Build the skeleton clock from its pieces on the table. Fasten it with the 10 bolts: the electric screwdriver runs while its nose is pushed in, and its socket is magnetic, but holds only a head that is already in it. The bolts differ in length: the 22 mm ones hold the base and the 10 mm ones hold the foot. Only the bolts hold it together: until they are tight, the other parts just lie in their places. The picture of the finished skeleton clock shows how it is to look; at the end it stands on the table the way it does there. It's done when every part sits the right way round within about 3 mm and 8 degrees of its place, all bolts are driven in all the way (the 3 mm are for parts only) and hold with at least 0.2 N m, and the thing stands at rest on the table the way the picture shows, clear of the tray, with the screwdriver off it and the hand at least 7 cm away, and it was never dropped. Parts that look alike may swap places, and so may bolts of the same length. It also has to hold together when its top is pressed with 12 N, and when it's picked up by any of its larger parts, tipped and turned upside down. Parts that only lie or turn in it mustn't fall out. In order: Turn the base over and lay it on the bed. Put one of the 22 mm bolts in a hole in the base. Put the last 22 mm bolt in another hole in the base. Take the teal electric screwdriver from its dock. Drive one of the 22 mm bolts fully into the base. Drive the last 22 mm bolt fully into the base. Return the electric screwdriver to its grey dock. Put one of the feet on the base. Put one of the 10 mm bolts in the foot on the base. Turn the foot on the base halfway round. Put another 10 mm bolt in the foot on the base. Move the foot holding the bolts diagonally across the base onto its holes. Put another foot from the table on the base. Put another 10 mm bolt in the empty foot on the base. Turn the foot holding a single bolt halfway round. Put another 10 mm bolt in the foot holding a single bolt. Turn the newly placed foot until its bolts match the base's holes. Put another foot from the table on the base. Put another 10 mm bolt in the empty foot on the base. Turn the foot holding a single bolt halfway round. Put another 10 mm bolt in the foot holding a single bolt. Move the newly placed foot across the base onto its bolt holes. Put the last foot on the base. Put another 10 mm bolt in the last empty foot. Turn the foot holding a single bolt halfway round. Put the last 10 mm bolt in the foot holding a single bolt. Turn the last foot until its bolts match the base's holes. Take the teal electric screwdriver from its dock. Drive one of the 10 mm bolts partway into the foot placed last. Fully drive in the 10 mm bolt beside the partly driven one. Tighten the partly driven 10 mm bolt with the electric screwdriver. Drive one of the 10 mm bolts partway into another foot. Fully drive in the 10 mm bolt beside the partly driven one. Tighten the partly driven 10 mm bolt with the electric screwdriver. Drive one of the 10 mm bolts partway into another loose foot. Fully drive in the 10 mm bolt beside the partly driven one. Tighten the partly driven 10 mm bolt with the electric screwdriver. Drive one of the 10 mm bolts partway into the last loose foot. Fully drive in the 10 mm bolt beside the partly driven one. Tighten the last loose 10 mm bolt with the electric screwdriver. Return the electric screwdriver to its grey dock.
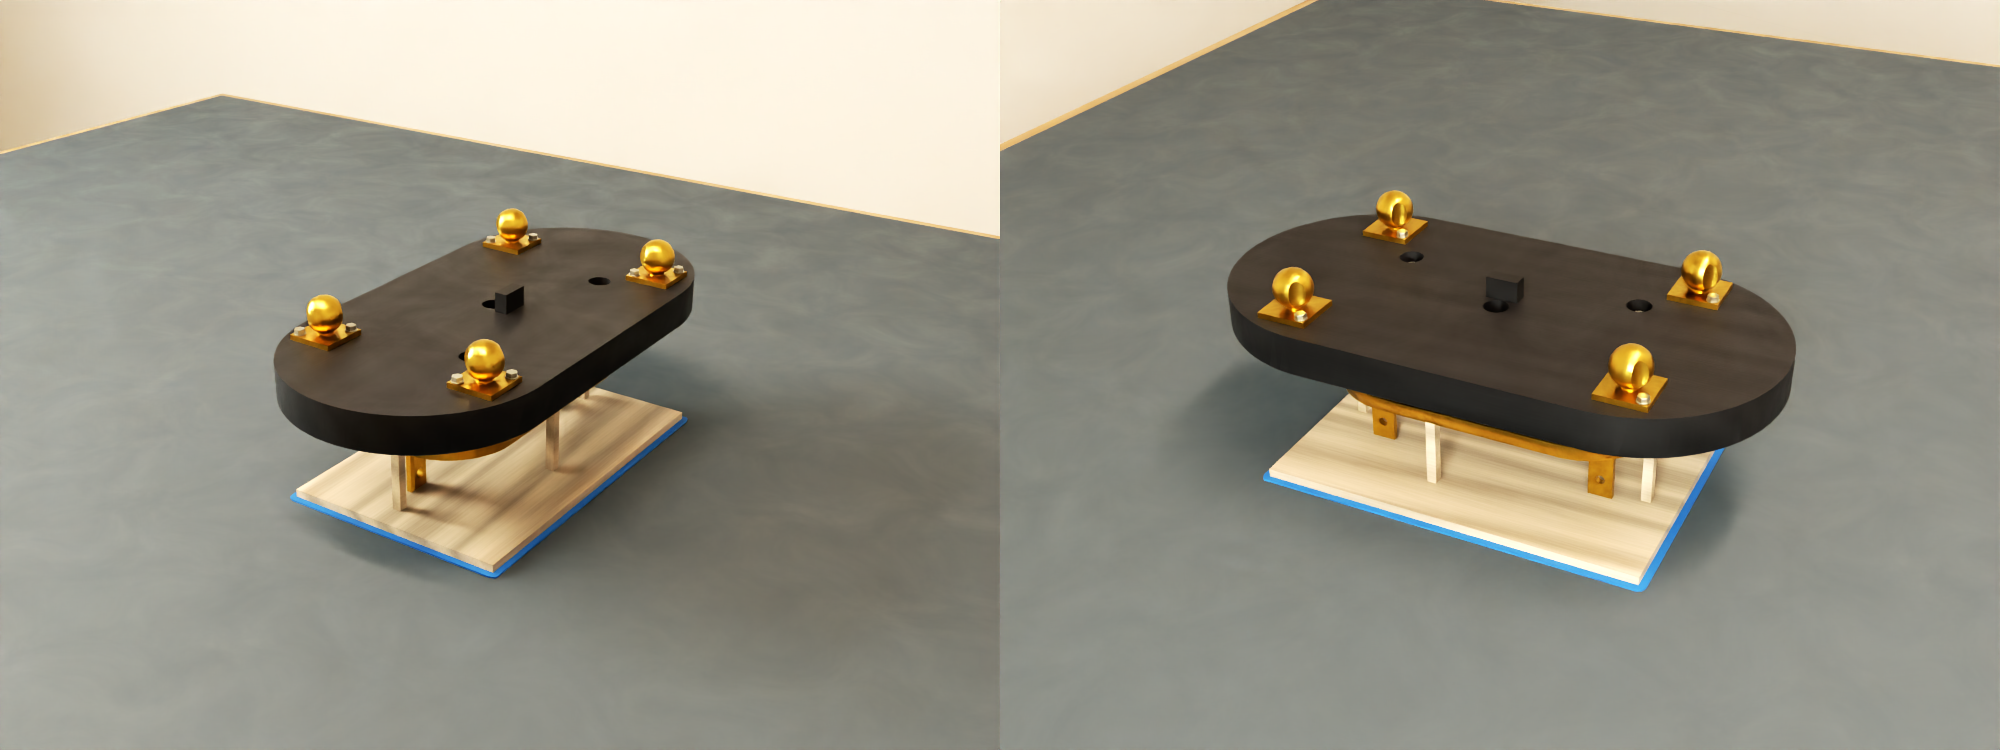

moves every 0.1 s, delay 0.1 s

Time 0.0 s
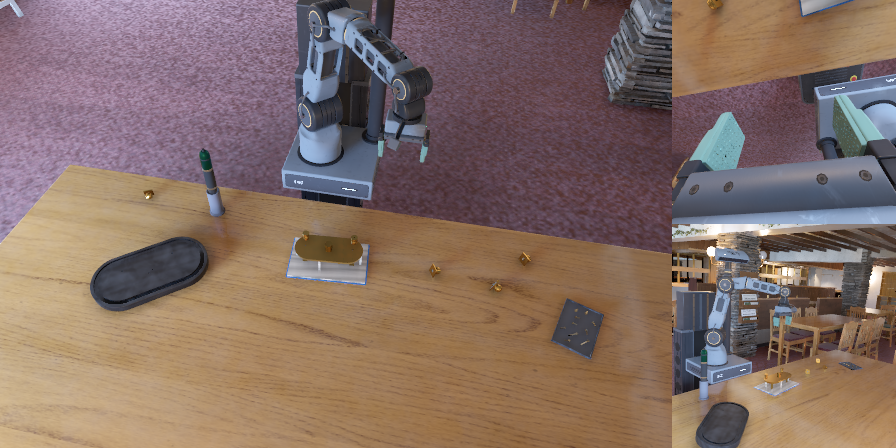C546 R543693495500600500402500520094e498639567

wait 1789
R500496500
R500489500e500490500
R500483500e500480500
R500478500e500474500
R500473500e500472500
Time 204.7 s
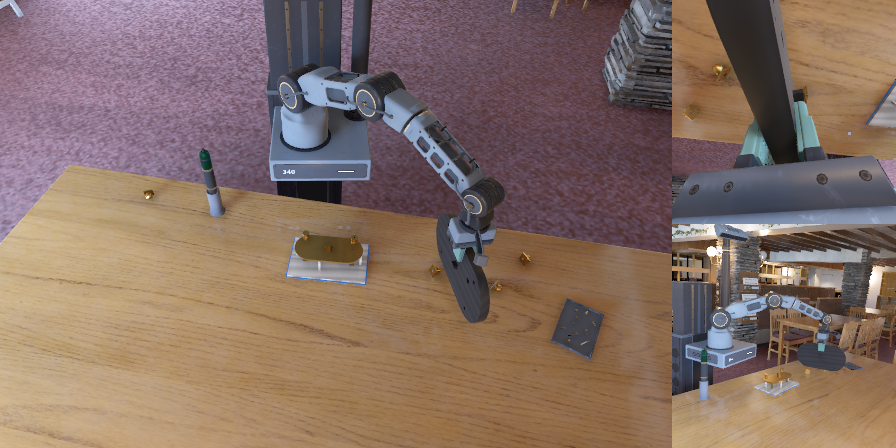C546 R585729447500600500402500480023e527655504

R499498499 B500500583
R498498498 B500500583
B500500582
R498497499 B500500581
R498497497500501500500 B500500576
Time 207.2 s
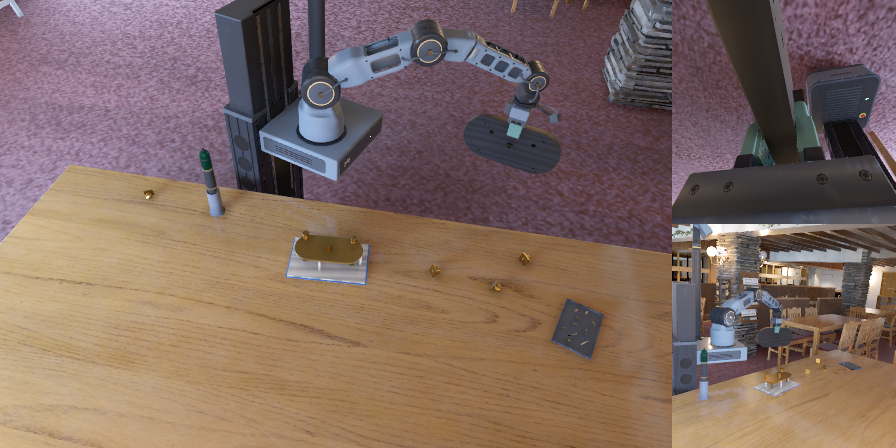C546 R644730567500600500449500414023e563654567

R497497496 B467500500
B457500500
B449500500
B442500500
B438500500
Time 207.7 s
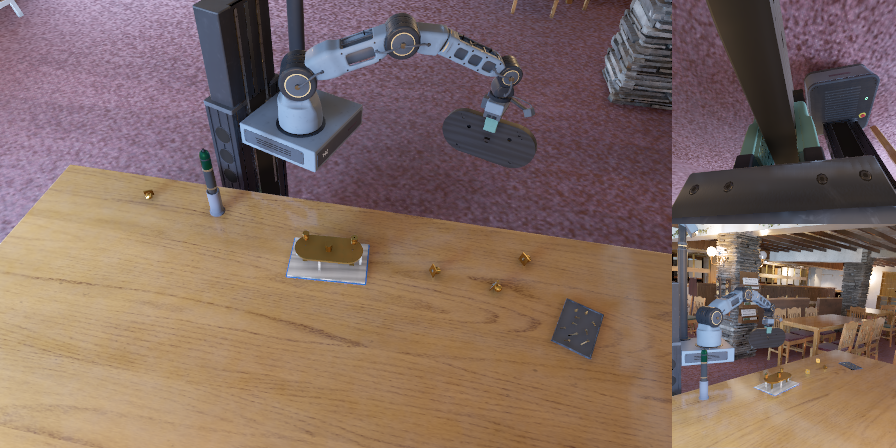C546 R625730577500600499448499415023e546654576

B435500500
B436500500
B440500500
B443500500
B450500500
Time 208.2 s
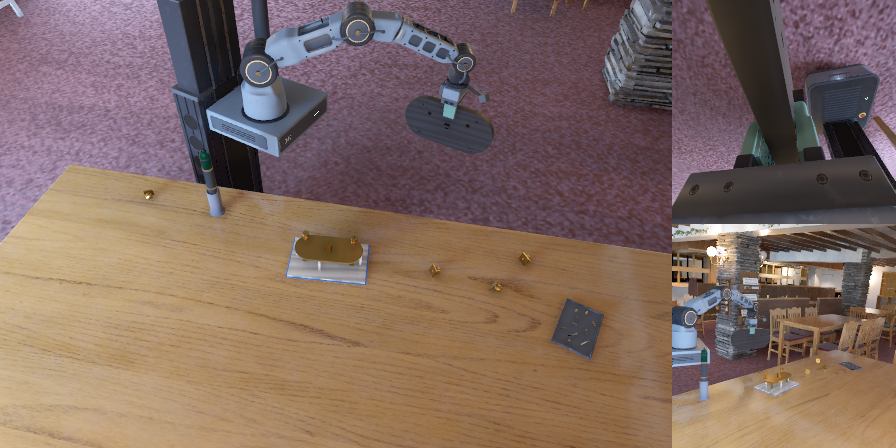C546 R595730595500600499448499415023e517654594

B459500500
B469500500
B480500500
B492500500
hold
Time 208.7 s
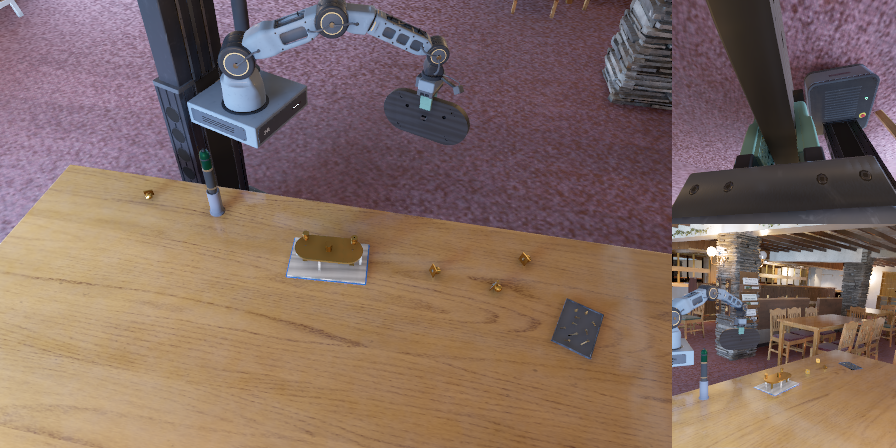C546 R579729605500600499448499415023e499654605

hold
hold
hold
hold
hold
hold
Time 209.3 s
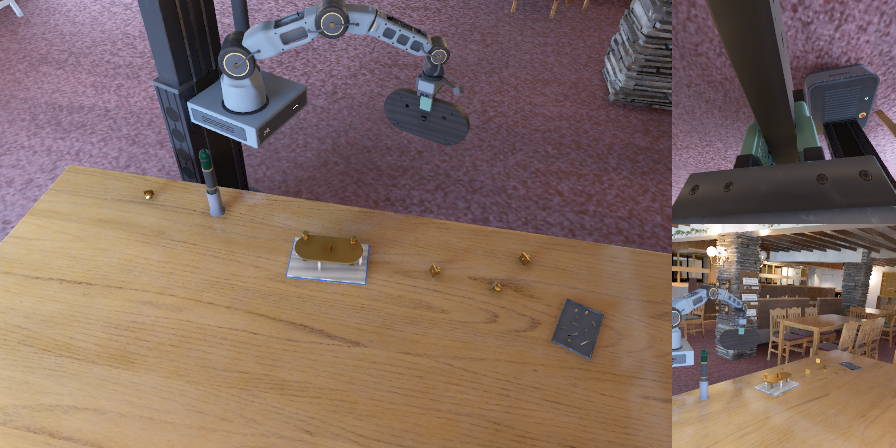C546 R580730604500600499448499415023e499654605

hold
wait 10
R499498498
R499497493
R499496484499499499500
R498495473499498499500
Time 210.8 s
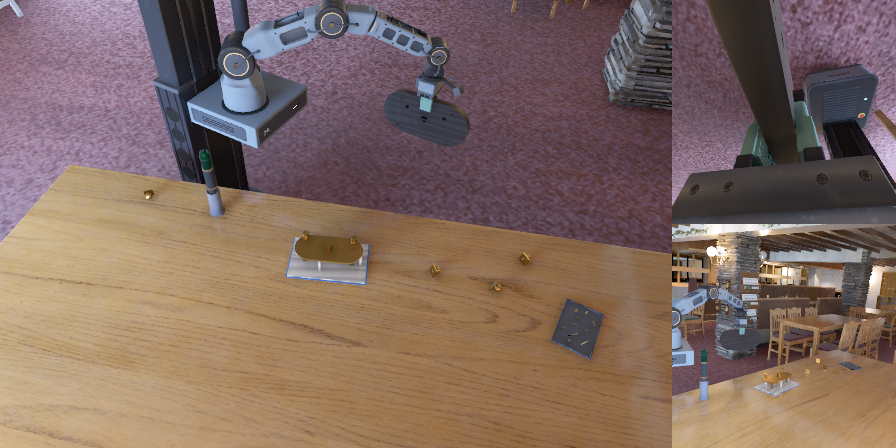C546 R580729602500600499448499414023e499653604

R497493464499497499500
R495491456498497499500
R493491453498497499500
R491492453498497499500
R490492454497497499500
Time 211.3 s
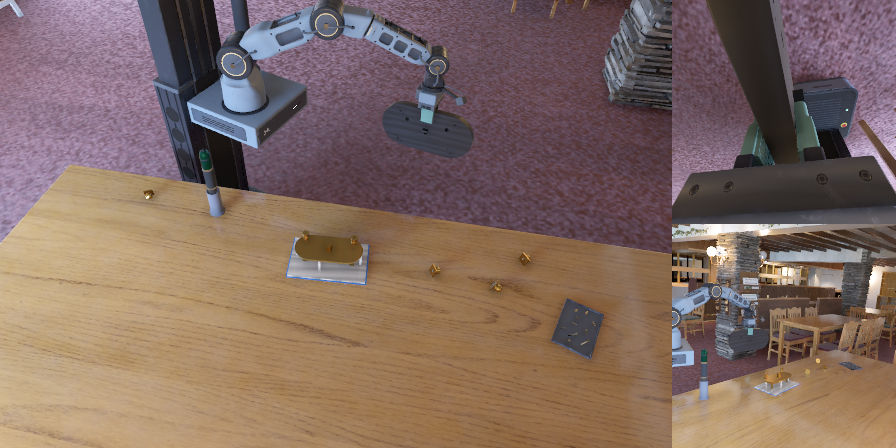C546 R577726580502600497453498412023e497650595

R487492455497497499500
R486491455497497499500
R484491455498497500500
R483492456498497500500
R481492456497496500500
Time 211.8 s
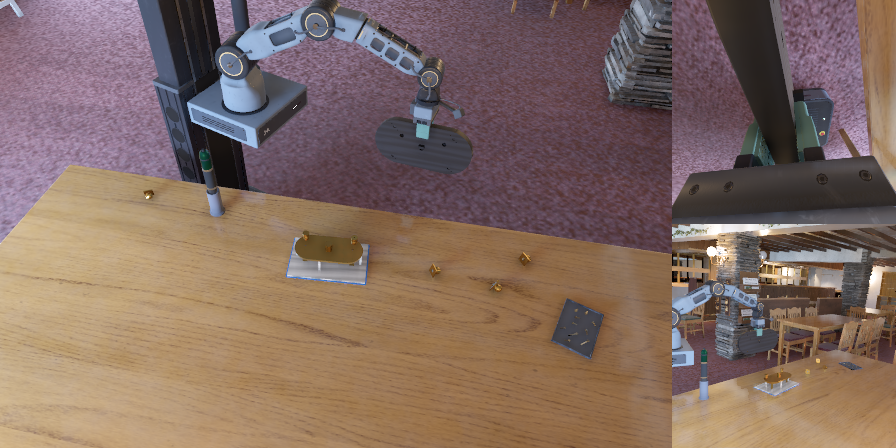C546 R569723555503600492459494409023e492645585

R479492457497496500500
R478493458497497500500
R477493459497497500500
R475493460497497501500
R473493460497496501500
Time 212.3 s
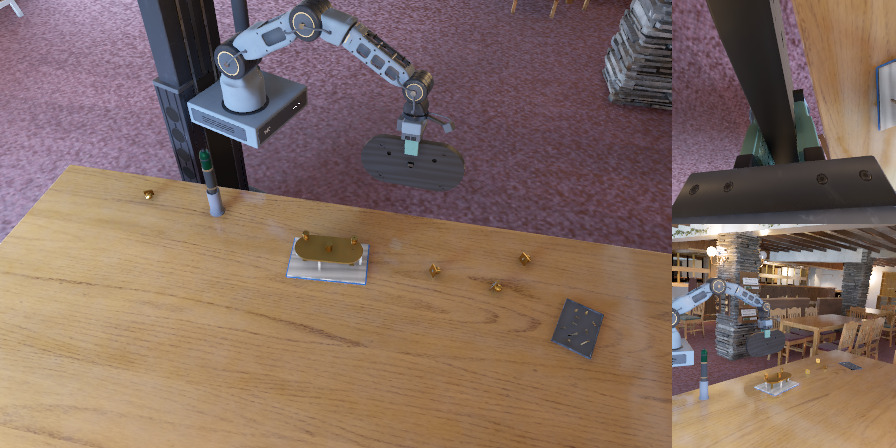C546 R557720531504599487466489407023e485641575

R472494460497496501500
R471493461497497501500
R469493464497497501500
R467493465497496501500
R466493466497496502500
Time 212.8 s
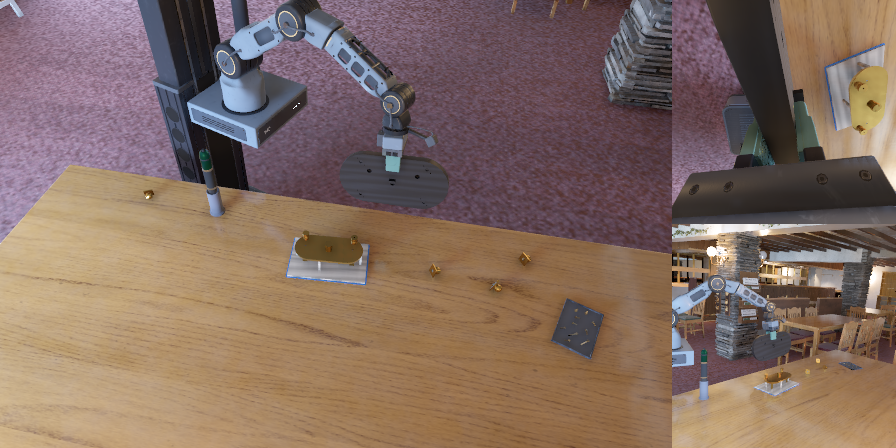C546 R540717510503598482473484405023e477638568

R465493468497497502500
R464492470497497502500
R463491471498497502500
R462493473498496503500
R461495475497496503500
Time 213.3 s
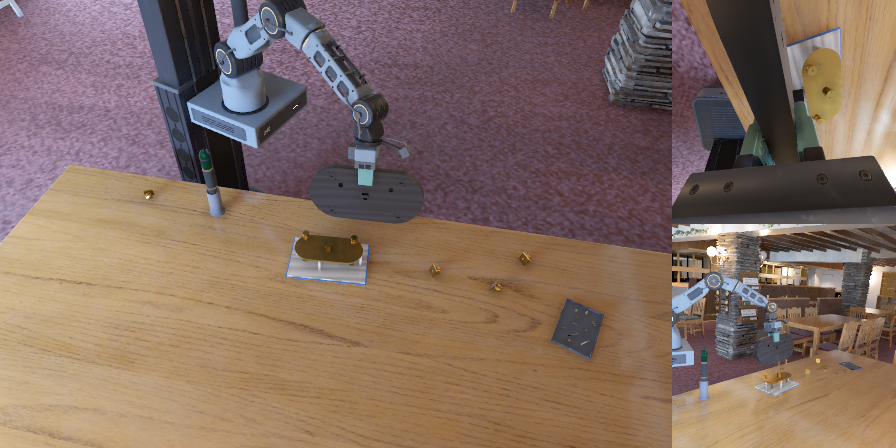C546 R520714493501598479481479404023e468634562

R460497476496497503500
R464499479494498503500
R469502482491499504500
R475503486489499504500
R483503490487499503500
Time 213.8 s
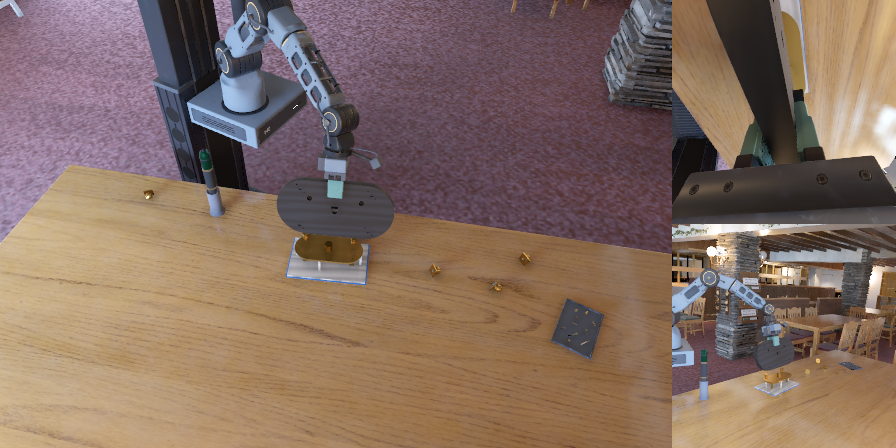C546 R500715481495594467487467407023e460630559

R490504494485499503500
R496506497484500503500
R498506499484501503500
R499507500485501503500
R500507499485500502500
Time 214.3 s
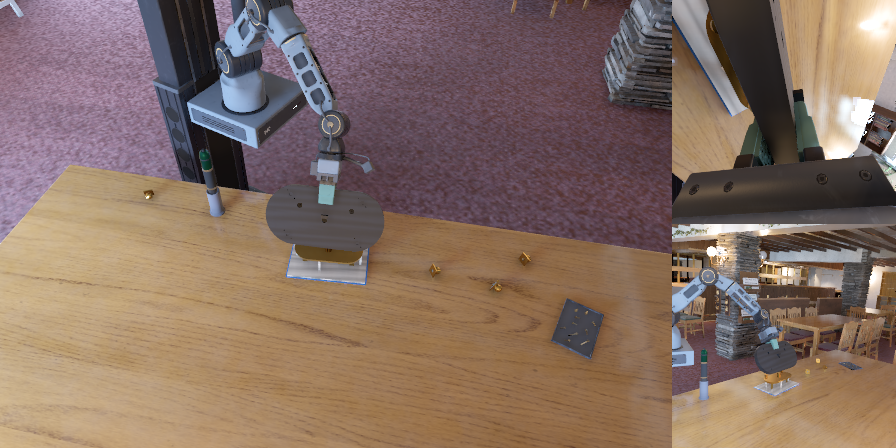C546 R495719477490581442490441420023e459628561

R503508500485499501500
R504509500484499501500
R503511500483499501500
R502512499483499502500
R499514498481500503500
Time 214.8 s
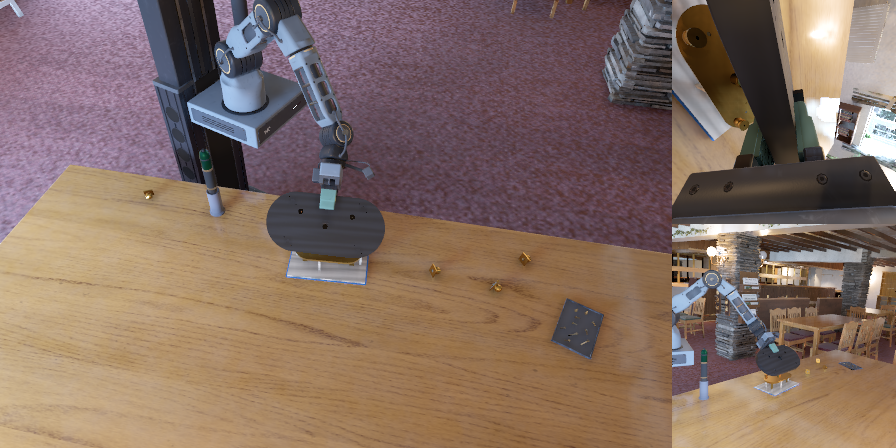C546 R496725476489560421494420441023e464632561

R500515498480501503500
R502515499480500502500
R503514499480498501500
R504515501480497501500
R503515501480498501500
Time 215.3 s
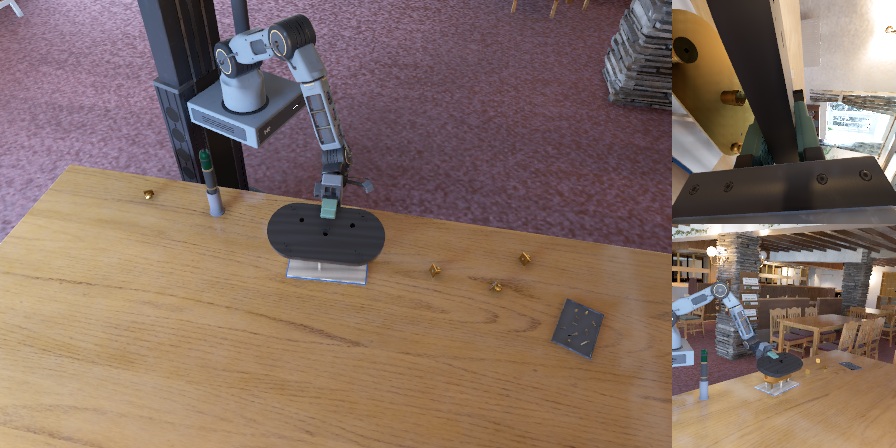C546 R497733475488526404498403474023e473645555

R501514501483500501500
R499511501486500501500
R499506501490500501500
R500503501495500501500
R500500501497500501500
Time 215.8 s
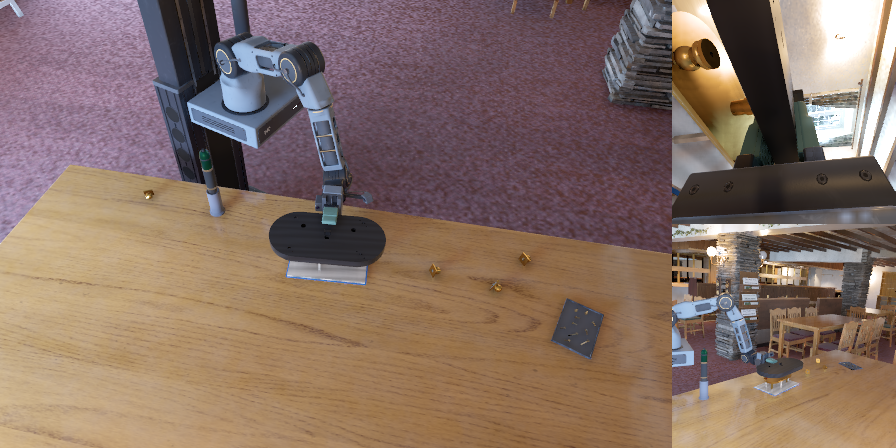C546 R497740476489501401500400499023e479661551

R500499500498500500500
hold
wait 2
R500498500498500500500
hold
hold
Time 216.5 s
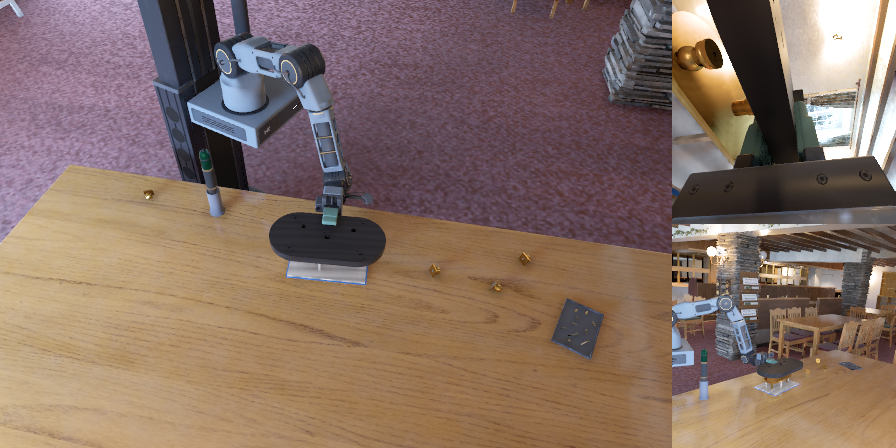C546 R497740476489500401500400500023e479663551

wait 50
R500499502
R500502503
R501504506
R502506508499501500500
R503507509
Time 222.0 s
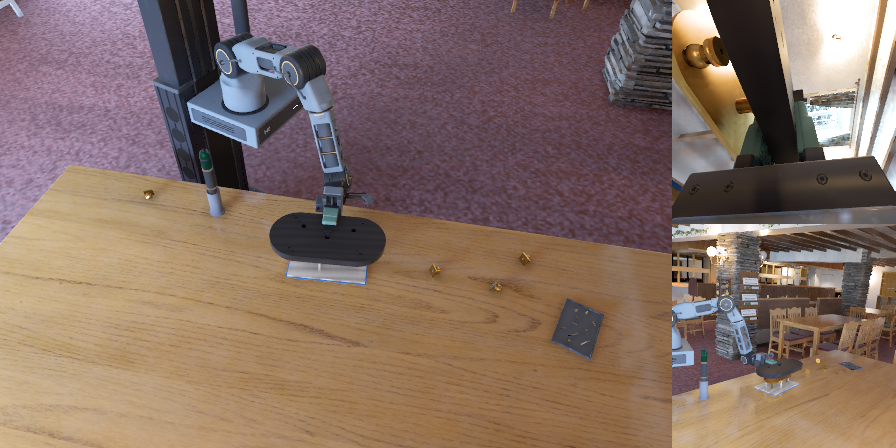C546 R498742477489500401500400500023e480664551

R502506506
R500504503
hold
hold
hold
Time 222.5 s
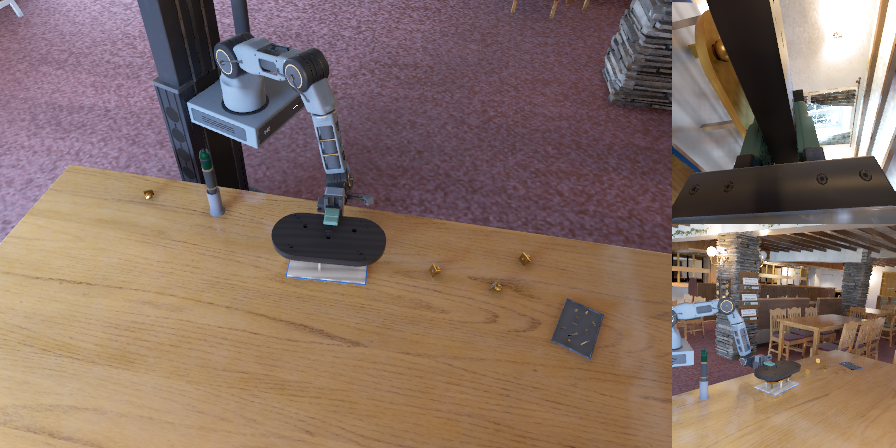C546 R498745480488500401500400500023e482666552

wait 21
R500500500
R500501500
R500501500
R500501501
R500501501
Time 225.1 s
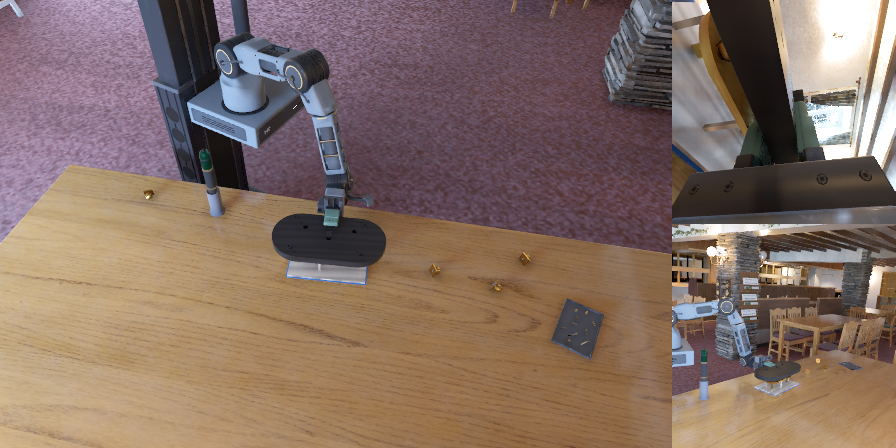C546 R498746480488500401500400500023e482667552

R500502500
R500499500
hold
hold
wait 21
R500500500500500499515
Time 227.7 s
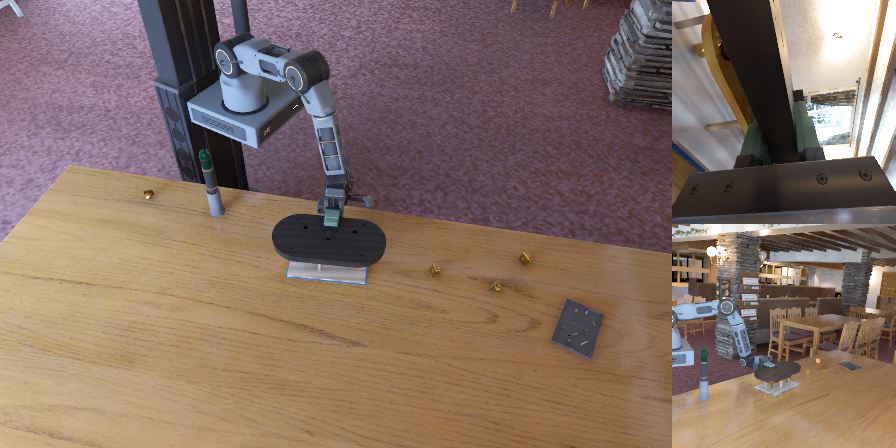C546 R499746480488500401500400500023e482667552

R500500500500501499509
hold
R500500501
hold
R500500500
